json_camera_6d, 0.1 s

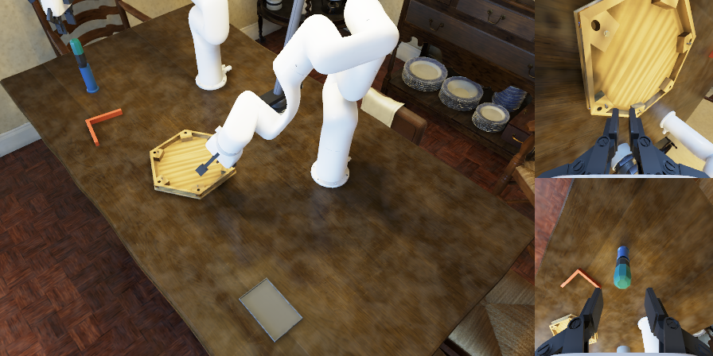R -701 -539 1489, -1 64 77, 20 -75 63, 56. L -150 -69 1330, -30 19 94, -68 -73 -7, 13. Camera 1084, 0 -64 -77
{"right": {"position": [-0.701, -0.539, 1.489], "rotation": [-0.979, -0.160, 0.125, 0.203, -0.750, 0.630], "gripper": 0.056}, "left": {"position": [-0.150, -0.069, 1.330], "rotation": [-0.667, 0.662, -0.343, -0.684, -0.726, -0.070], "gripper": 0.013}}

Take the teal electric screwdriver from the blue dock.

{"right": {"position": [-0.701, -0.540, 1.489], "rotation": [-0.979, -0.160, 0.125, 0.203, -0.750, 0.630], "gripper": 0.056}, "left": {"position": [-0.156, -0.068, 1.328], "rotation": [-0.839, 0.401, -0.369, -0.428, -0.904, -0.008], "gripper": 0.013}}
